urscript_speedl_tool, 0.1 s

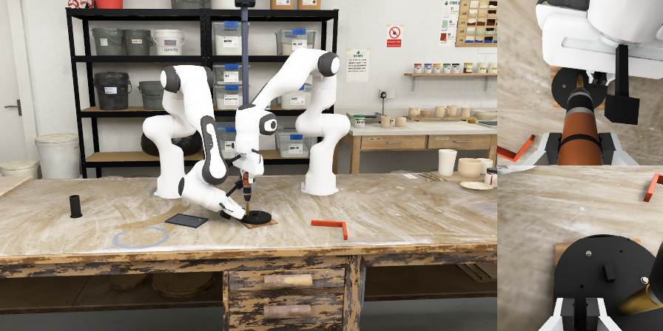R -23 582 1600, 83 47 30, 34 0 -94, 10. L -5 435 1566, 0 100 0, -47 0 89, 32. Camera 618, 0 24 97, 100 0 0

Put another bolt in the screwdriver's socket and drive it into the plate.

speedl(in_tool([0.000, 0.000, 0.000, 0.00, 0.00, 0.00]), a=5) # right
rq_move(224) # right
speedl(in_tool([0.000, 0.000, 0.000, 0.00, 0.00, 0.00]), a=5) # left
rq_move(255) # left
